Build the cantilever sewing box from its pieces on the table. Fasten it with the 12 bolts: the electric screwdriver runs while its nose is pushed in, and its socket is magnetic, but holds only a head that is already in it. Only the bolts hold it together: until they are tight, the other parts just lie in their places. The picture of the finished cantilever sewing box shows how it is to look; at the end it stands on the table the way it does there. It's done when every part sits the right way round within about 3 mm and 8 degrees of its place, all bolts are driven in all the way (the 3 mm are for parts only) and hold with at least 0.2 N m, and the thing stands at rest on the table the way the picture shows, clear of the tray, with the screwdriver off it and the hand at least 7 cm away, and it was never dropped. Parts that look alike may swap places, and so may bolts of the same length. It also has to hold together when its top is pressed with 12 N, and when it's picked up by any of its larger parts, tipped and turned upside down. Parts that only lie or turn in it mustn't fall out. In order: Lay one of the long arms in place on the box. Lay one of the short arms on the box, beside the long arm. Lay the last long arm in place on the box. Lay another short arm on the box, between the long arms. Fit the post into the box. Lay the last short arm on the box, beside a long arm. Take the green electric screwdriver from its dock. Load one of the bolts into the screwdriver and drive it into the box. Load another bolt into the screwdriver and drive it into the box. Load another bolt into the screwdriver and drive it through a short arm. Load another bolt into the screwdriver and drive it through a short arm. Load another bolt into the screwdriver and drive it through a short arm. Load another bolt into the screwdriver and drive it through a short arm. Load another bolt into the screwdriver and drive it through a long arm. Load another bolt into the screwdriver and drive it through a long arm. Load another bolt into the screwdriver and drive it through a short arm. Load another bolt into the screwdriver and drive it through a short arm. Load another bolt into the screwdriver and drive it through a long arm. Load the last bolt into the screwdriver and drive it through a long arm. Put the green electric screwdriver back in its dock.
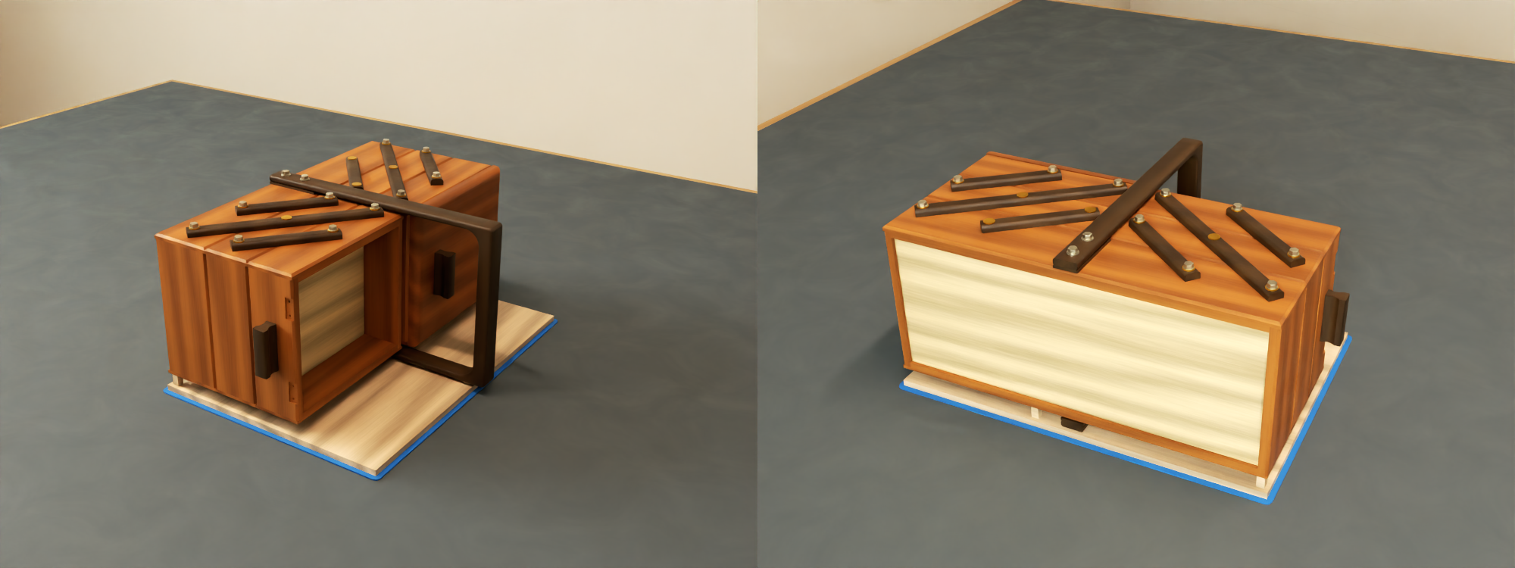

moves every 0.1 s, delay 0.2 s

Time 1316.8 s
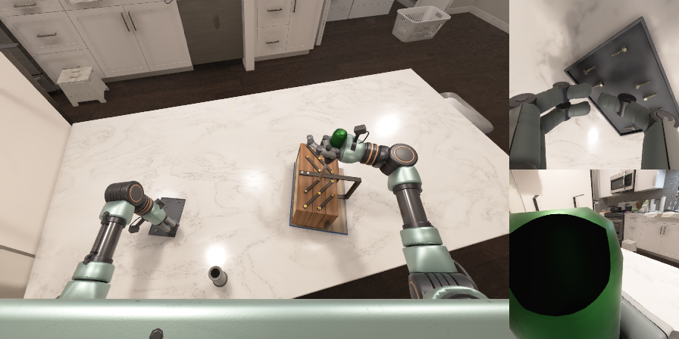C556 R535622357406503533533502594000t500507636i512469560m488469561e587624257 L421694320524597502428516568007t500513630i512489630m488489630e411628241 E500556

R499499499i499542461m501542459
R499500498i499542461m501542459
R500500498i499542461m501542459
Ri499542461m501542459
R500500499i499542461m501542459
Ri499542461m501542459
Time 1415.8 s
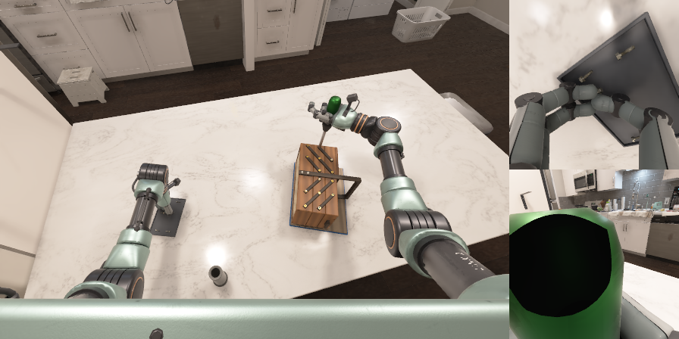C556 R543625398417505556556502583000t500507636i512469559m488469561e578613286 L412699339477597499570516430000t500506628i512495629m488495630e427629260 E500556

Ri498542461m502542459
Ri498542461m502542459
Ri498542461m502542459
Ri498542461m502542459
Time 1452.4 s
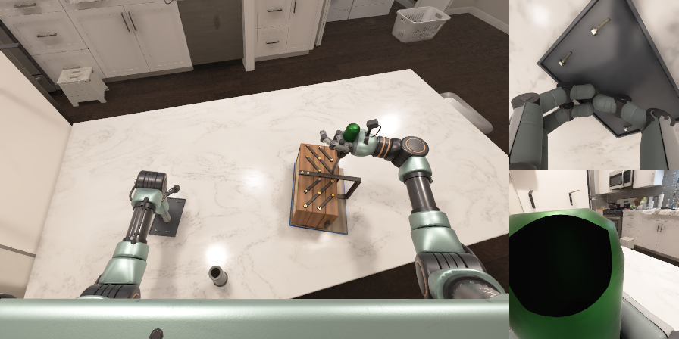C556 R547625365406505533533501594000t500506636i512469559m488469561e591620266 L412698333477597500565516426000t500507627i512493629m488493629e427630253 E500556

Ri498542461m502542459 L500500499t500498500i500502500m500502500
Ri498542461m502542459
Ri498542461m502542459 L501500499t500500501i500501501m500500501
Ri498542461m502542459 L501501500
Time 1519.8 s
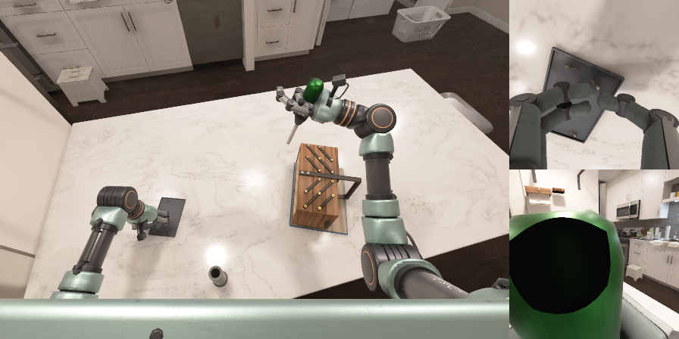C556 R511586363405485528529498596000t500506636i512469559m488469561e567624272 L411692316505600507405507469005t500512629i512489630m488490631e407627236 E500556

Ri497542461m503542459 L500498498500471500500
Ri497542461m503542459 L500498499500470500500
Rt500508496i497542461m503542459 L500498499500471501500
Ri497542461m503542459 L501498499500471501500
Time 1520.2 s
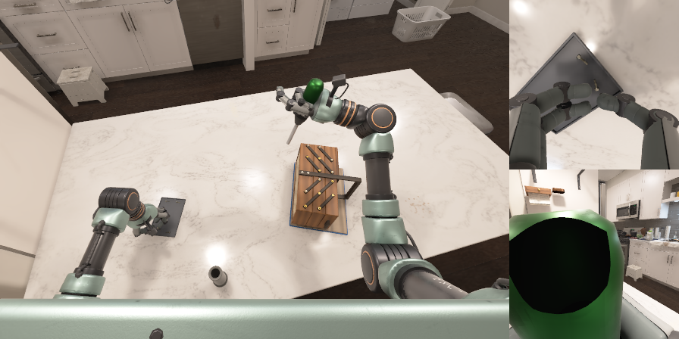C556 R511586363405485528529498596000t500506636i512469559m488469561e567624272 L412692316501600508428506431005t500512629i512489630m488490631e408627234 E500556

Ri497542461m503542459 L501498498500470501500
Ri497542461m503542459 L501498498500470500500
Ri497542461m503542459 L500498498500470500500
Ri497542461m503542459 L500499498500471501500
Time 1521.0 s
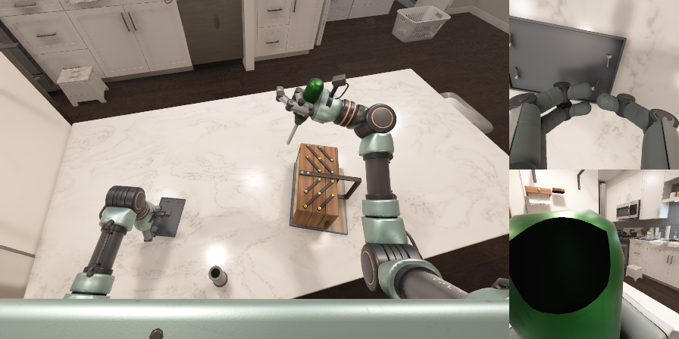C556 R511586363405485528529498596000t500506636i512469559m488469561e567624272 L413691317493600505508505400005t500512629i512489630m488490631e412629235 E500556

Ri497542461m503542459 L500499498500470501500
Ri497542461m503542459 L500499498500470501500
Ri497542461m503542459 L500499498499471501500
Ri497542461m503542459 L500499499499471502500
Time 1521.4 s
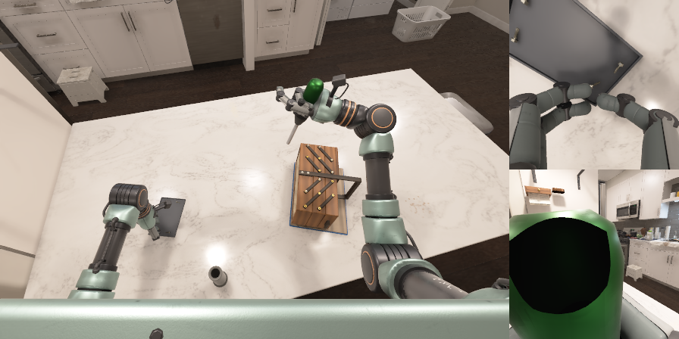C557 R511586363405485528529498596000t500506636i512469559m488469561e567624272 L413691317491600500550505414005t500512629i512489630m488490631e414629236 E500556

Ri497542461m503542459 L501499498499471502500
Ri497542461m503542459 L502499498499471502500
Ri497542461m503542459 L501499498499471502500
Ri497542461m503542459 L500500498499471502500
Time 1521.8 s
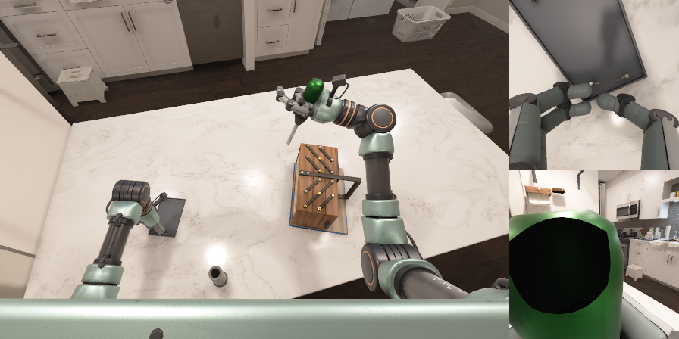C557 R511586363405485528529498596000t500506636i512469559m488469561e567624272 L413691317490599494582505444005t500512629i512489630m488490631e416630239 E500556

Ri497542461m503542459 L500500499499471502500
Ri497542461m503542459 L501500499499470502500
Ri497542461m503542459 L502500498499471502500
Ri497542461m503542459 L501500498499471502500
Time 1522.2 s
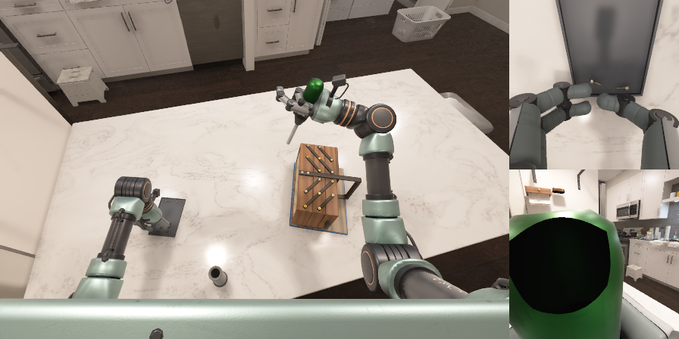C556 R511586363405485528529498596000t500506636i512469559m488469561e567624272 L412692318491599488598507484005t500512629i512489630m488490631e417630242 E500556

Ri497542461m503542459 L501500499499470502500
Ri497542461m503542459 L500501499499470502500
Ri497542461m503542459 L500501499498471502500
Ri497542461m503542459 L500501499498471501500
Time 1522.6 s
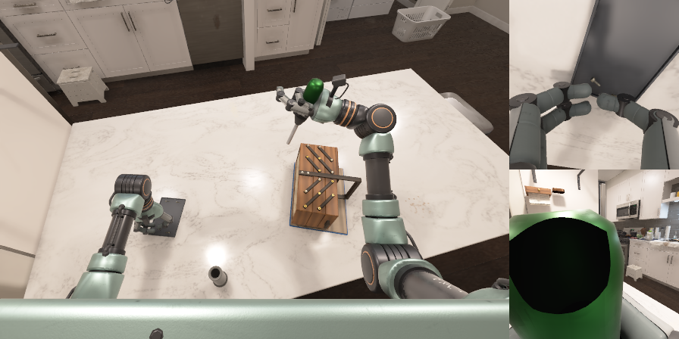C557 R511586363405485528529498596000t500506636i512469559m488469561e567624272 L412692318495598483596510528005t500512629i512489630m488490631e417630245 E500556

Ri497542461m503542459 L500501499499472501500
Ri497542461m503542459 L501501499498473501500
Ri497542461m503542459 L500501500498475501500
Ri497542461m503542459 L499500500499478501500
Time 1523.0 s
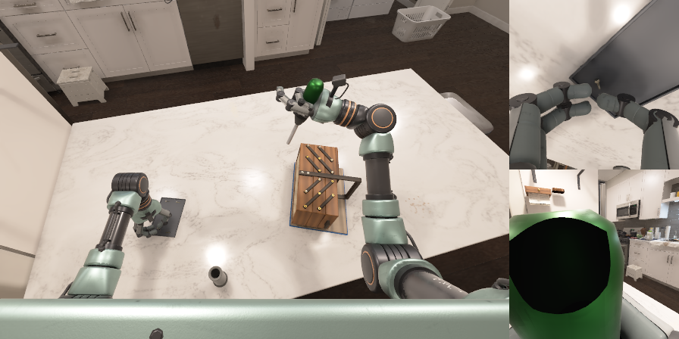C557 R511586363405485528529498596000t500506636i512469559m488469561e567624272 L411693317501598479575513565005t500512629i512489630m488490631e415629247 E500556

Ri497542461m503542459 L499500500499483500500
Ri497542461m503542459 L499500499499486500500
Ri497542461m503542459 L499499499499491500500
Ri497542461m503542459 L500499499500496500500
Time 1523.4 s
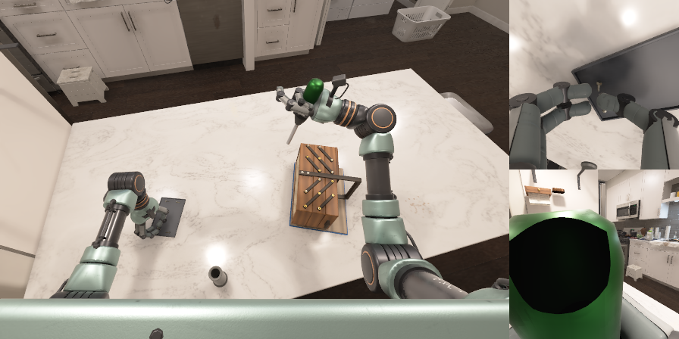C557 R511586363405485528529498596000t500506636i512469559m488469561e567624272 L411694317507597478552515584005t500512629i512489630m488490631e413628249 E500556

Ri497542461m503542459
Ri497542461m503542459
Ri497542461m503542459
Ri497542461m503542459
Ri497542461m503542459
Ri497542461m503542459
Ri497542461m503542459
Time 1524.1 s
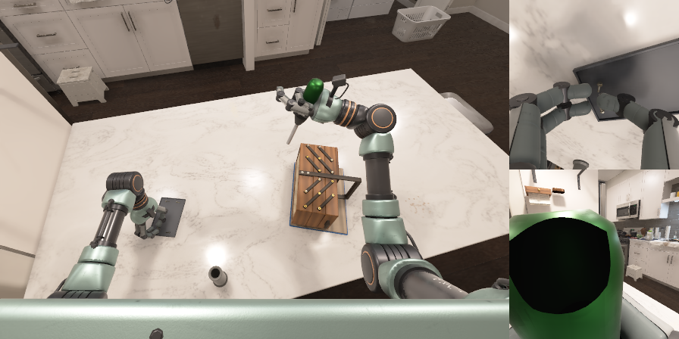C557 R511586363405485528529498596000t500506636i512469559m488469561e567624272 L410694317508597478547516587005t500512629i512489630m488490631e412628249 E500556

Ri497542461m503542459
Ri497542461m503542459
Ri497542461m503542459
Ri497542461m503542459
Ri497542461m503542459
Ri497542461m503542459
Ri497542461m503542459
Ri497542461m503542459
Ri497542461m503542459
Ri497542461m503542459
Ri497542461m503542459
Ri497542461m503542459 L501499499500502500500
Ri497542461m503542459 L501498499501509500500
Ri497542461m503542459 L501497499502516499500
Ri497542461m503542459 L501497498503522498500
Ri497542461m503542459 L501497498503526498500
Ri497542461m503542459 L501496499504528497500
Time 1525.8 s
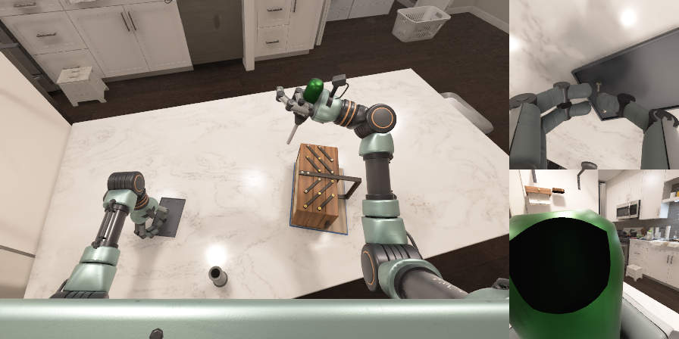C557 R511586363405485528529498596000t500506636i512469559m488469561e567624272 L411694318507597478555515582005t500512629i512489630m488490631e413628249 E500556

Ri497542461m503542459 L501496499503529497500
Ri497542461m503542459 L500497499503529498500
Ri497542461m503542459 L501497499503529498500
Ri497542461m503542459 L500497499502529497500
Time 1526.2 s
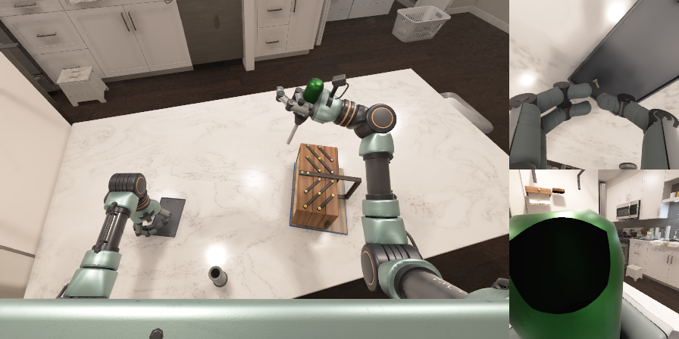C557 R511586363405485528529498596000t500506636i512469559m488469561e567624272 L412692318502598482586508551005t500512629i512489630m488490631e414628246 E500556

Ri497542461m503542459 L500498499502530497500
Ri497542461m503542459 L500498499502530497500
Ri497542461m503542459 L500498498502530498500
Ri497542461m503542459 L500498499502529498500
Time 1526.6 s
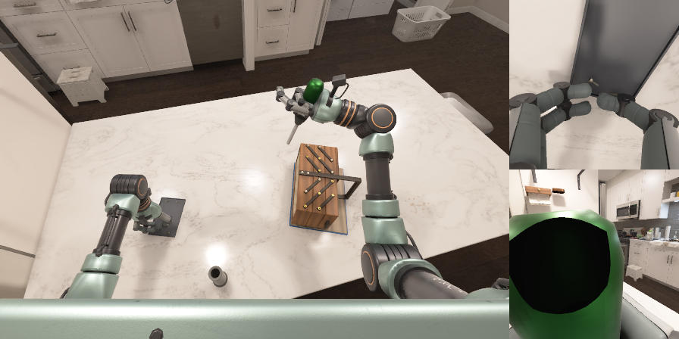C557 R511586363405485528529498596000t500506636i512469559m488469561e567624272 L413692318498599485600503509005t500512629i512489630m488490631e414629244 E500556

Ri497542461m503542459 L500498500501530497500
Ri497542461m503542459 L500498500501529497500
Ri497542461m503542459 L500499500501529498500
Ri497542461m503542459 L500499499501530498500
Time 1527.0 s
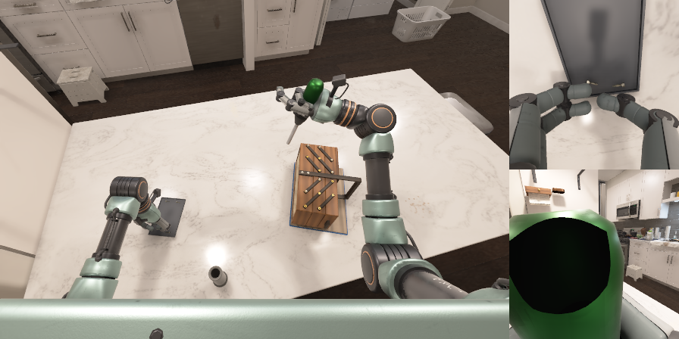C556 R511586363405485528529498596000t500506636i512469559m488469561e567624272 L413691318496599489593500464005t500512629i512489630m488490631e415629242 E500556

Ri497542461m503542459 L500499499501530497500
Ri497542461m503542459 L500499499501530497500
Ri497542461m503542459 L500499500501530498500
Ri497542461m503542459 L501499500501530498500
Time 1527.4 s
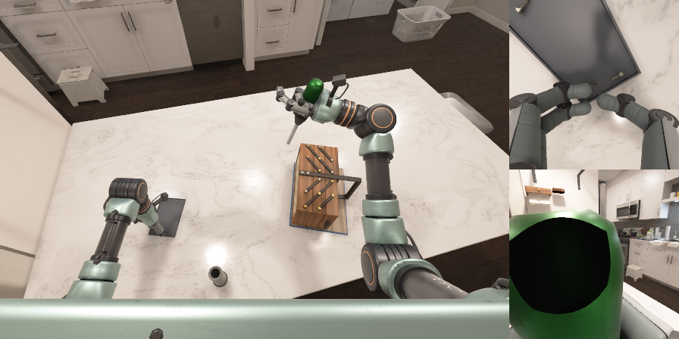C557 R511586363405485528529498596000t500506636i512469559m488469561e567624272 L414691317496600492569498428005t500512629i512489630m488490631e414629241 E500556

Ri497542461m503542459 L501499499501530497500
Ri497542461m503542459 L501499499501530497500
Ri497542461m503542459 L501499500501530498500
Ri497542461m503542459 L500499500501529498500
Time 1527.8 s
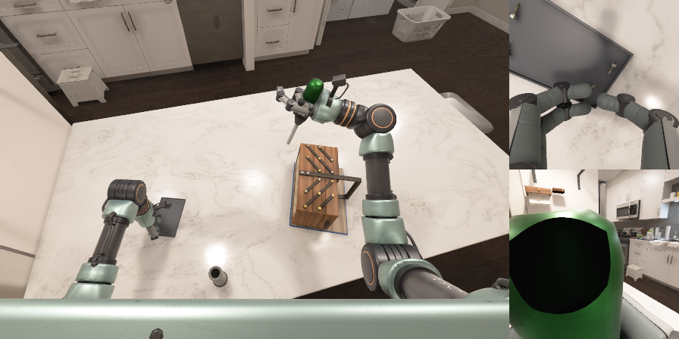C557 R511586363405485528529498596000t500506636i512469559m488469561e567624272 L414691317497600496530497405005t500512629i512489630m488490631e413629239 E500556

Ri497542461m503542459 L500499500501530498500
Ri497542461m503542459 L501499500501529498500
Ri497542461m503542459 L501500500501530498500
Ri497542461m503542459 L501500499501530498500
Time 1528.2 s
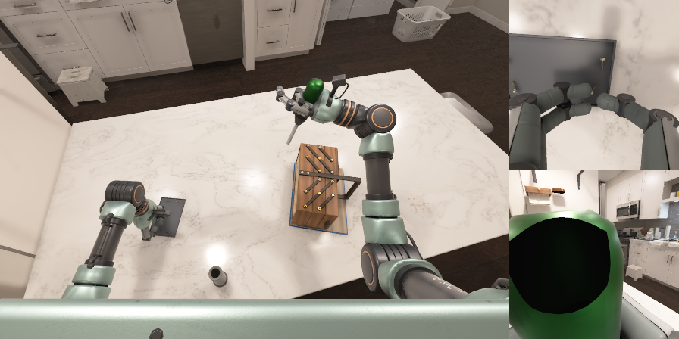C557 R511586363405485528529498596000t500506636i512469559m488469561e567624272 L414691316498600498486498401005t500512629i512489630m488490631e412628239 E500556

Ri497542461m503542459 L501500498501530498500
Ri497542461m503542459 L501499499501530498500
Ri497542461m503542459 L500499499501530498500
Ri497542461m503542459 L500499500501529498500
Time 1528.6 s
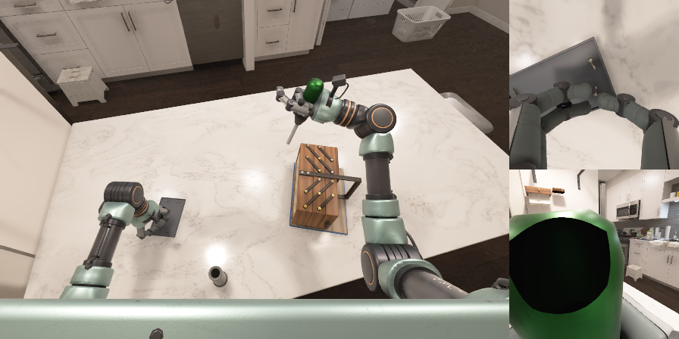C557 R511586363405485528529498596000t500506636i512469559m488469561e567624272 L414691316501600500444500417005t500512629i512489630m488490631e411628238 E500556

Ri497542461m503542459 L500499500501530498500
Ri497542461m503542459 L499499500501530498500
Ri497542461m503542459 L499499499501530499500
Ri497542461m503542459 L500499499501530499500
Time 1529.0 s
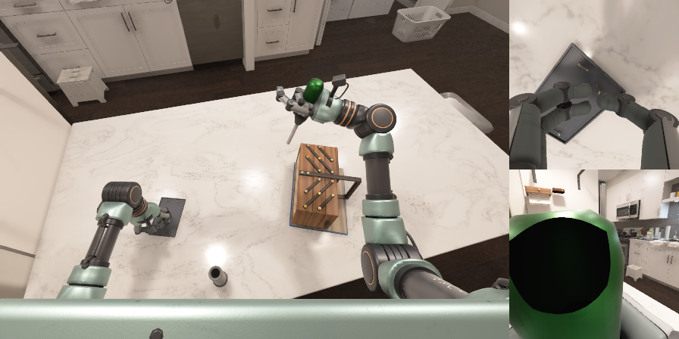C556 R511586363405485528529498596000t500506636i512469559m488469561e567624272 L413691316504600500414504450005t500512629i512489630m488490631e410628238 E500556

Ri497542461m503542459 L501499499501530498500
Ri497542461m503542459 L501499499501530498500
Ri497542461m503542459 L500500500501530499500
Ri497542461m503542459 L499501500501529499500
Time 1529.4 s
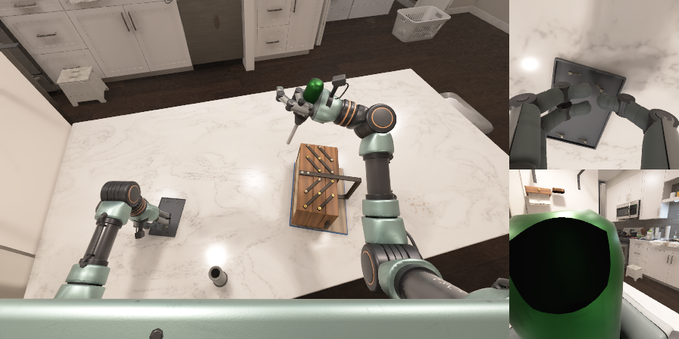C556 R511586363405485528529498596000t500506636i512469559m488469561e567624272 L412691316506600499400506493005t500512629i512489630m488490631e409627239 E500556

Ri497542461m503542459 L500501499501530498500
Ri497542461m503542459 L500500498501530498500
Ri497542461m503542459 L500500498501530499500
Ri497542461m503542459 L500500499501530499500
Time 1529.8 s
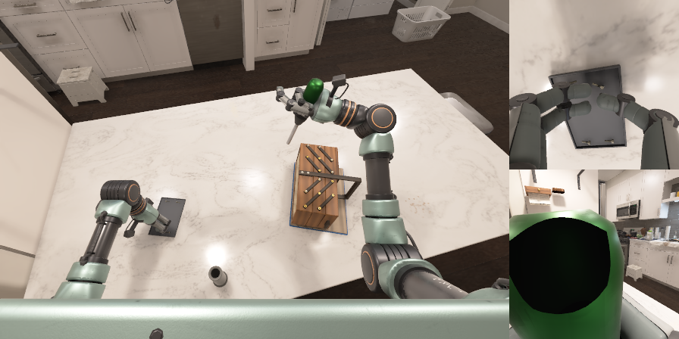C557 R511586363405485528529498596000t500506636i512469559m488469561e567624272 L411692316508600497408508537005t500512629i512489630m488490631e409627240 E500556

Ri497542461m503542459 L501501499500530499500
Ri497542461m503542459 L501501499500528499500
Ri497542461m503542459 L501501499500526499500
Ri497542461m503542459 L501501499500523499500
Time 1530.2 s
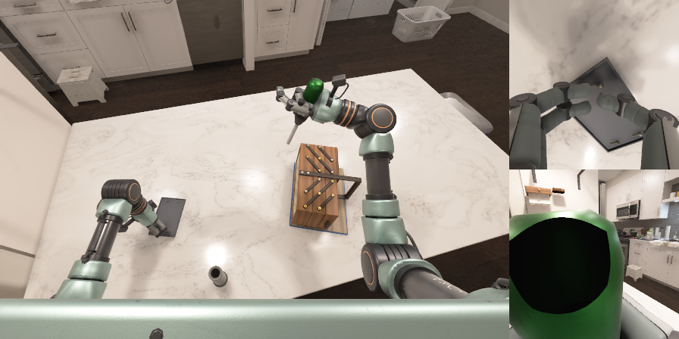C556 R511586363405485528529498596000t500506636i512469559m488469561e567624272 L411693317508600494433509574005t500512629i512489630m488490631e410628241 E500556

Ri497542461m503542459 L501501499500519499500
Ri497542461m503542459 L501500499500516499500
Ri497542461m503542459 L500500499500511499500
Ri497542461m503542459 L500500499500505500500
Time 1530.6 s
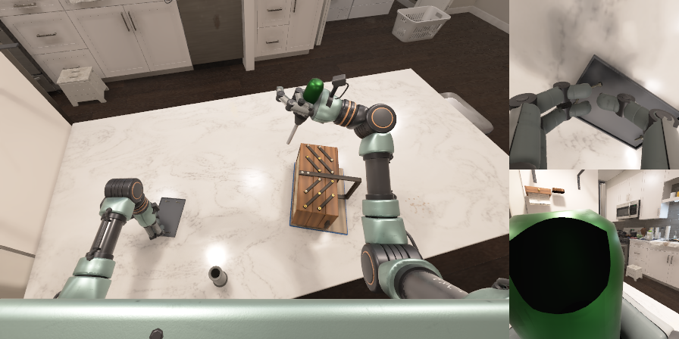C557 R511586363405485528529498596000t500506636i512469559m488469561e567624272 L411694317507599492462510592005t500512629i512489630m488490631e412628243 E500556

Ri497542461m503542459
Ri497542461m503542459
Ri497542461m503542459 L500498499500500500500
Ri497542461m503542459
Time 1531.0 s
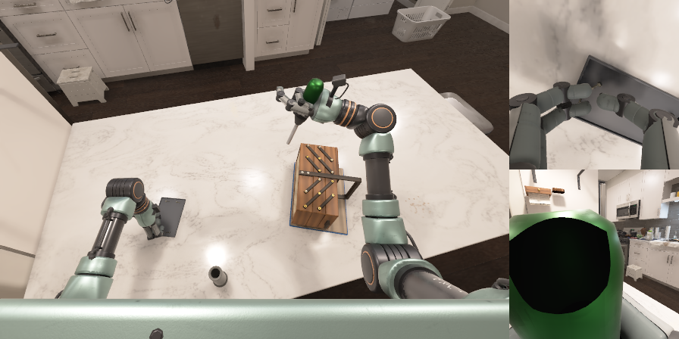C557 R511586363405485528529498596000t500506636i512469559m488469561e567624272 L411694318507599491472511595005t500512629i512489630m488490631e412628243 E500556

Ri497542461m503542459
Ri497542461m503542459
Ri497542461m503542459
Ri497542461m503542459
Ri497542461m503542459
Ri497542461m503542459
Ri497542461m503542459
Ri497542461m503542459
Ri497542461m503542459
Ri497542461m503542459
Ri497542461m503542459 L501500499
Ri497542461m503542459 L501501499500501500500
Ri497542461m503542459 L501502499500502500500
Ri497542461m503542459 L501502499500502500500
Ri497542461m503542459 L501502499
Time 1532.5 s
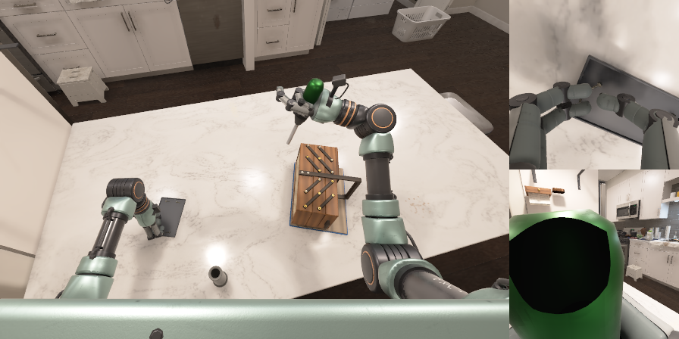C557 R511586363405485528529498596000t500506636i512469559m488469561e567624272 L411694318507599490473511596005t500512629i512489630m488490631e412628243 E500556

Ri497542461m503542459 L500503499500501500500
Ri497542461m503542459 L500504499
Ri497542461m503542459 L500504499
Ri497542461m503542459 L500503499
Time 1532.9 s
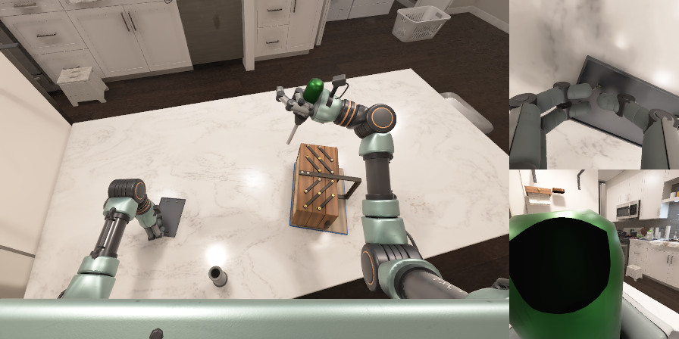C557 R511586363405485528529498596000t500506636i512469559m488469561e567624272 L411696318507599490475511596005t500512629i512489630m488490631e413628244 E500556

Ri497542461m503542459 L501502499
Ri497542461m503542459 L501501499
Ri497542461m503542459 L500501499
Ri497542461m503542459 L500501499
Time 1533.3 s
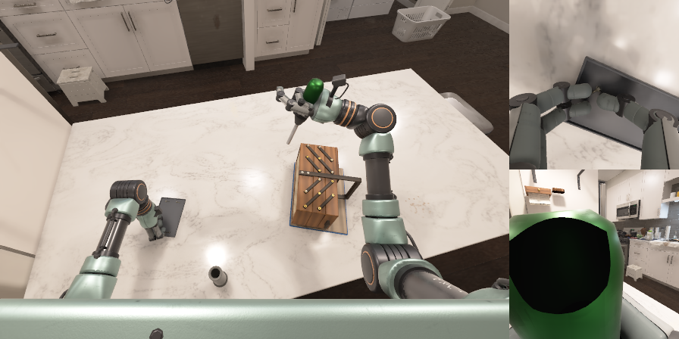C557 R511586363405485528529498596000t500506636i512469559m488469561e567624272 L411698318507599490475511596005t500512629i512489630m488490631e414629244 E500556

Ri497542461m503542459 L500502499
Ri497542461m503542459 L500502499
Ri497542461m503542459 L500499499t500501501
Ri497542461m503542459 Lt500502502
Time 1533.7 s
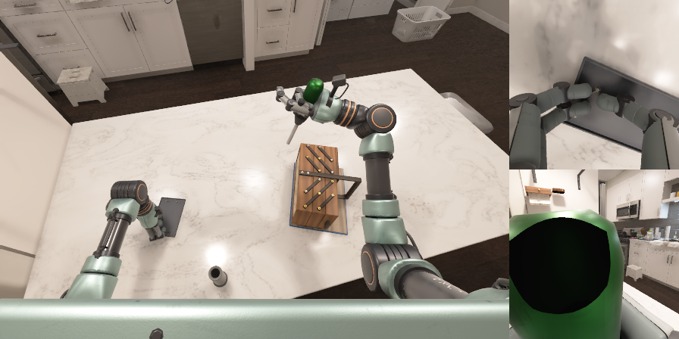C556 R511586363405485528529498596000t500506636i512469559m488469561e567624272 L411698318506599490475511596004t500511628i512489630m488490631e414629244 E500556

Ri497542461m503542459
Ri497542461m503542459 L500499498t500502502
Ri497542461m503542459
Ri497542461m503542459
Ri497542461m503542459 Lt500502501
Ri497542461m503542459
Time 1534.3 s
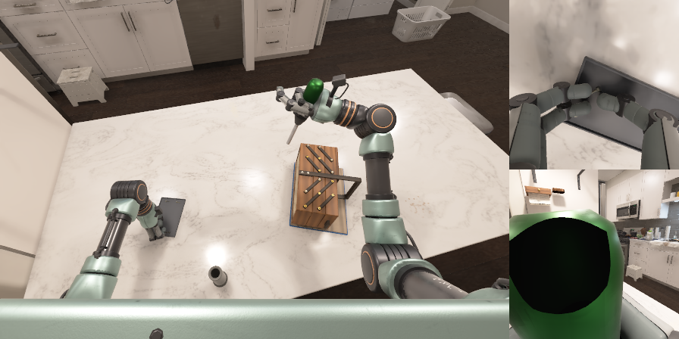C556 R511586363405485528529498596000t500506636i512469559m488469561e567624272 L411698318506599490475511596006t500512629i512489630m488490631e414629244 E500556

Ri497542461m503542459
Ri497542461m503542459
Ri497542461m503542459 Lt500501501i500501500m500501499
Ri497542461m503542459 Lt500499500m500502499
Ri497542461m503542459 Lt500497498i500502499m500503498
Ri497542461m503542459 L500501499t500496498i500503499m500504499
Ri497542461m503542459 Lt500496498i500503498m500504498
Ri497542461m503542459 Lt500497499i500503499m500503499
Ri497542461m503542459 Lt500497499m500502499
Ri497542461m503542459 Li500502500m500502500
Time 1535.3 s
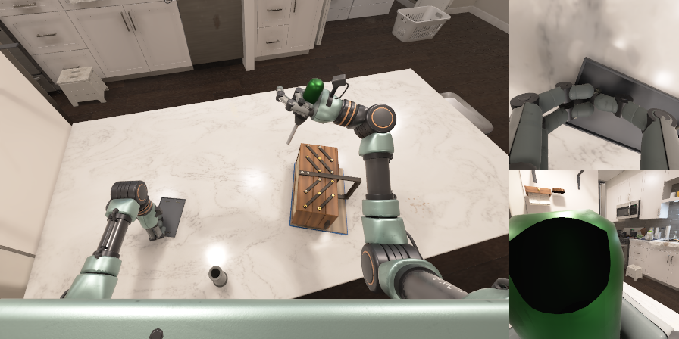C557 R511586363405485528529498596000t500506636i512469559m488469561e567624272 L411698318506599490475511596000t500508627i512492629m488494629e414629244 E500556

Ri497542461m503542459 L500500499t500498500i500502500
Ri497542461m503542459 Lm500502500
Ri497542461m503542459 Lt500498500i500502500
Rt500509495i497542461m503542459 L500500499i500503499
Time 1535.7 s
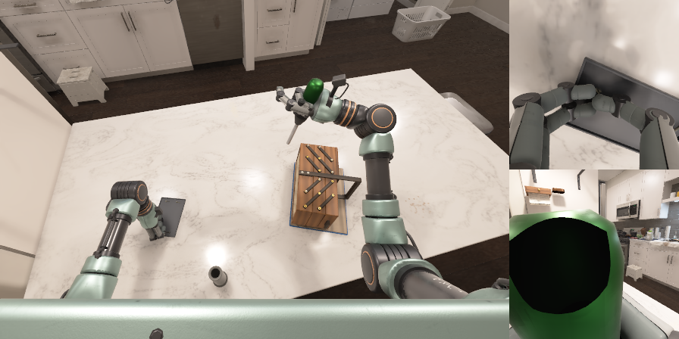C557 R511586363405485528529498596000t500506636i512469559m488469561e567624272 L411699318507599490475511596000t500506627i512494629m488496629e414629244 E500556

Ri497542461m503542459 Lt500497499m500502499
Ri497542461m503542459
Rt500508496i497542461m503542459 Lt500499500i500501500m500501500
Ri497542461m503542459
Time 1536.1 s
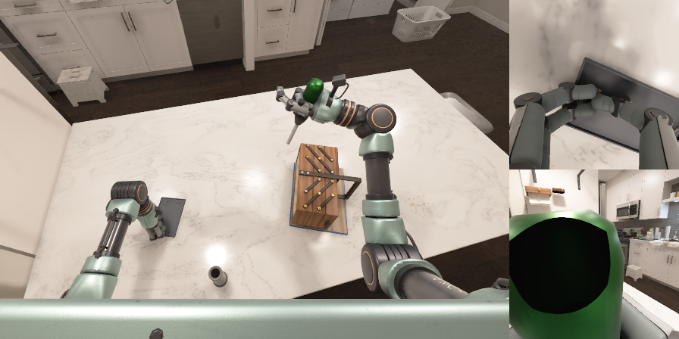C556 R511586363405485528529498596000t500507636i512469559m488469561e567624272 L411699318506599490475511596000t500506627i512495629m488496629e414629244 E500556

Ri497542461m503542459
Ri497542461m503542459
Ri497542461m503542459
Ri497542461m503542459
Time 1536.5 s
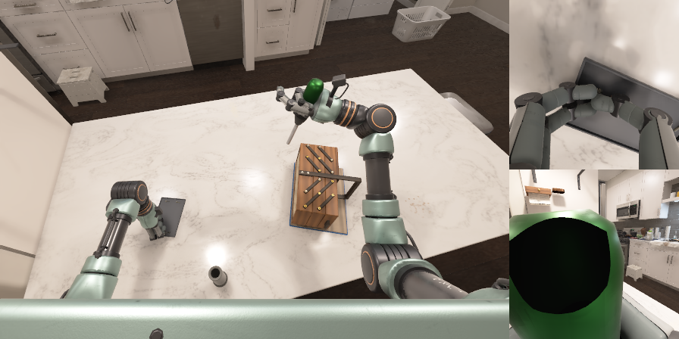C556 R511586363405485528529498596000t500506636i512469559m488469561e567624272 L411699318506599490475511596000t500505627i512495629m488496629e414629244 E500556

Ri497542461m503542459
Ri497542461m503542459
Ri497542461m503542459
Rt500507497i497542461m503542459
Ri497542461m503542459
Ri497542461m503542459
Ri497542461m503542459
Ri497542461m503542459
Ri497542461m503542459
Ri497542461m503542459
Ri497542461m503542459
Ri497542461m503542459
Ri497542461m503542459
Ri497542461m503542459
Ri497542461m503542459
Ri497542461m503542459
Ri497542461m503542459
Ri497542461m503542459
Ri497542461m503542459
Ri497542461m503542459
Ri497542461m503542459
Ri497542461m503542459
Ri497542461m503542459
Ri497542461m503542459
Ri497542461m503542459
Ri497542461m503542459
Ri497542461m503542459 L500499499
Ri497542461m503542459 L500498499
Ri497542461m503542459 L500496499
Ri497542461m503542459 L500494499
Ri497542461m503542459 L500493499i500501500
Ri497542461m503542459 L501491499
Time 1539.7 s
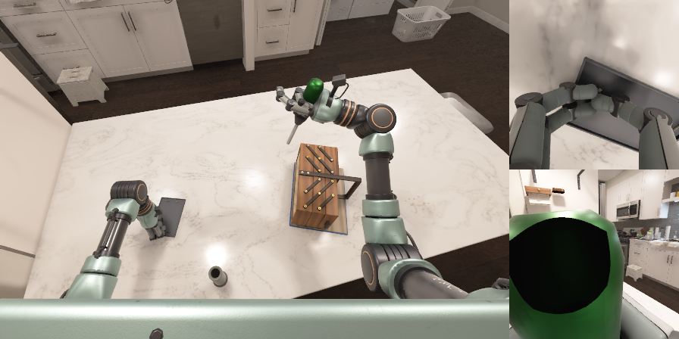C557 R511586363405485528529498596000t500506636i512469559m488469561e567624272 L411698318507599490475511596000t500506628i512495629m488496630e414629244 E500556

Ri497542461m503542459 L501488499
Ri497542461m503542459 L501486499
Ri497542461m503542459 L505488501499495499500
Ri497542461m503542459 L511492503496489498500
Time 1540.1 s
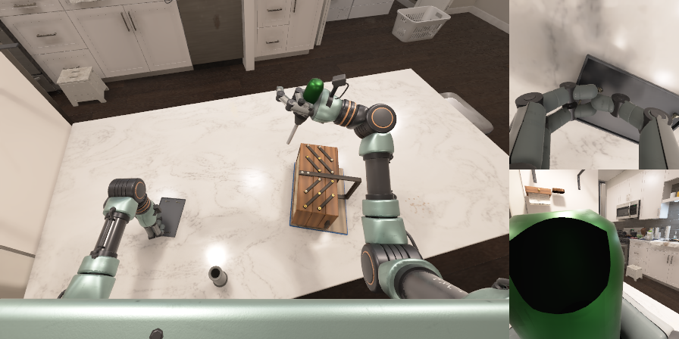C557 R511586363405485528529498596000t500506636i512469559m488469561e567624272 L411694318506599490475511596000t500506628i512495629m488496630e413628244 E500556

Ri497542461m503542459 L517494508493483497500
Ri497542461m503542459 L522493512491479496500
Ri497542461m503542459 L525492513489477496500
Ri497542461m503542459 L527491513488475496500
